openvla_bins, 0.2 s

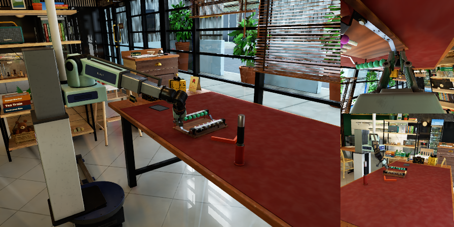R 54 53 1558, 2 58 82, -99 10 -5, 13. Base. Camera 593, -4 -95 -31

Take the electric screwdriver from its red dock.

128 128 128 128 128 128 35 128 128 128
